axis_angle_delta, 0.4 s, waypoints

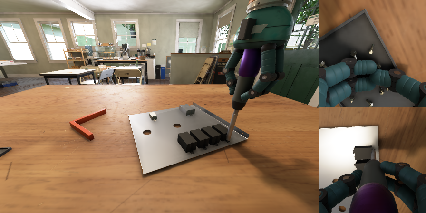R 450 -191 154, 1 -1 -100, -94 -35 0, 20, tips 0 -19 145, 12 17 146, -12 17 147. L 393 475 2, 0 0 -100, 87 -50 0, 0, tips 0 5 128, 12 -4 130, -12 -4 130. Base. Head 0 24. Camera 194 0 229, 91 0 -41, 0 -100 0

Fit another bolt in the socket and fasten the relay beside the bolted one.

right position: 0.0 0.0 0.1; rotation: 0.30 -0.60 0.74 0.2; gripper: 0.5; thumb: 0.0 3.1 -1.5; index: 0.0 -2.4 -1.1; middle: 0.0 -2.8 -1.4
left position: 0.0 -0.1 1.3; thumb: 0.0 -0.2 -0.1; index: 0.0 0.1 -0.1; middle: 0.0 0.2 -0.1
head: 0.0 0.1
